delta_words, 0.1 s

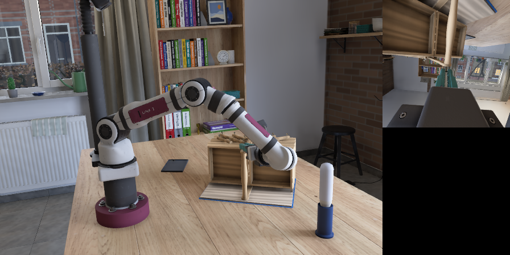R 154 327 1050, -25 14 96, -97 2 -26, 6. Camera 523, -1 23 97, 100 6 0

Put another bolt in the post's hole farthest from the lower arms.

R down 2 tipaway 0 close 6
